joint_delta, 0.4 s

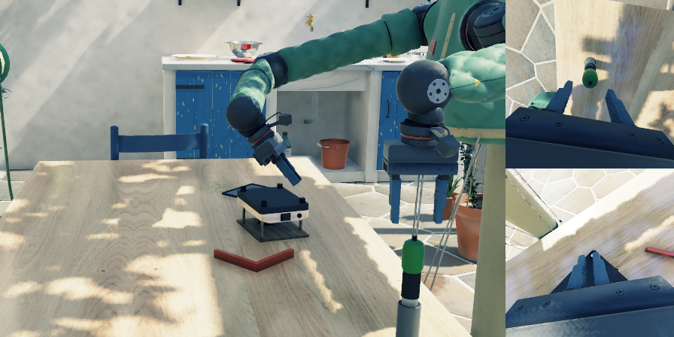R joints 74 6 -91 83 115 -81 -85, 611 273 147, -61 23 -76, 37 93 -2, 13. L joints 60 98 -70 88 94 -80 -105, 534 905 247, -1 0 -100, 99 -10 -1, 60. Torso joints 724. Camera 951 1983 593, -13 -96 -24, -99 13 2

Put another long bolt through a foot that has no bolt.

R535554483593436536513500 L500501500501500501501500
